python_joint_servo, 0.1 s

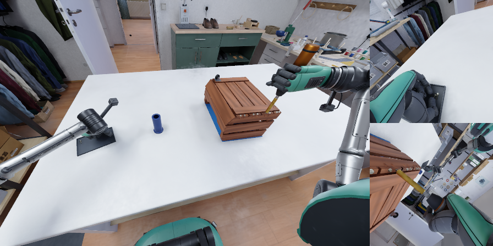R joints 20 39 41 101 107 -92 -140, 496 -418 1050, 96 27 -12, -28 95 -14, 0, tips 34 65 102, 20 39 66, 5 37 66, -9 34 62, -22 32 59. L joints 61 45 -66 99 24 -87 109, 587 234 767, 18 -13 -98, -58 -81 0, 1, tips 17 -35 106, 19 -58 108, 7 -44 74, -10 -40 66, -21 -39 60. Torso joints 198. Base. Head -14 37. Camera 163 -21 1243, 65 -19 -74, -23 -97 4
right.servo_j([0.350, 0.682, 0.711, 1.760, 1.863, -1.602, -2.450])
right.gripper.move(0.000)
right.move_thumb(0.034, 0.065, 0.102)
right.move_index(0.020, 0.039, 0.066)
right.move_middle(0.005, 0.037, 0.066)
right.move_ring(-0.009, 0.034, 0.062)
right.move_little(-0.022, 0.032, 0.059)
left.servo_j([1.060, 0.792, -1.154, 1.732, 0.413, -1.511, 1.906])
left.gripper.move(0.001)
left.move_thumb(0.017, -0.035, 0.106)
left.move_index(0.019, -0.058, 0.108)
left.move_middle(0.007, -0.044, 0.074)
left.move_ring(-0.010, -0.040, 0.066)
left.move_little(-0.021, -0.039, 0.060)
torso.move(0.198)
base.move(0.000, 0.000, 0.000)
head.move(-0.240, 0.652)

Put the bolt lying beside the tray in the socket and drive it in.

right.servo_j([0.349, 0.684, 0.706, 1.758, 1.860, -1.603, -2.451])
right.move_index(0.021, 0.047, 0.057)
right.move_middle(0.005, 0.047, 0.059)
right.move_ring(-0.010, 0.044, 0.055)
right.move_little(-0.022, 0.039, 0.049)
left.servo_j([1.055, 0.778, -1.157, 1.712, 0.405, -1.509, 1.916])
left.move_thumb(0.018, -0.034, 0.106)
left.move_middle(0.007, -0.043, 0.074)
